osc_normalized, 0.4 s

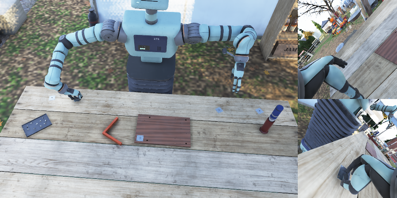R 328 -442 784, 0 0 -100, -6 100 0, 0, tips 14 31 90, 16 46 91, 5 37 59. L 377 435 1065, 0 0 -100, -100 0 0, 81, tips 13 10 103, 18 -89 104, 3 -89 105. Base. Camera 1201 86 1905, -63 -6 -77, -9 100 0

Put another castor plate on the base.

[0.155, 0.301, 0.138, -0.005, -0.006, -0.361, 1.00, 0.000, 0.000, 0.000, 0.000, 0.000, 0.000, 0.000, 0.000, 0.000, 0.000, 0.000, 0.000, 0.000, 0.000, 0.000, -1.00, 0.000, 0.000, 0.000, 0.000, 0.000, 0.000, 0.000, 0.000, 0.000, 0.000, 0.000, 0.000]
